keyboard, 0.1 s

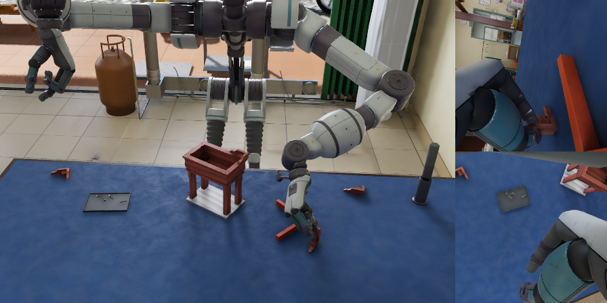R -501 552 1126, -48 67 -56, 60 72 35, 7, tips 22 38 153, 23 78 155, 9 55 93. L 264 998 1062, 54 70 -46, 52 14 84, 0, tips 21 -44 153, 25 -67 155, 9 -53 89. Base. Camera 1803, 0 55 83, 100 0 0

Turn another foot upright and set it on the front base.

L> r5 middle 0 0 -1
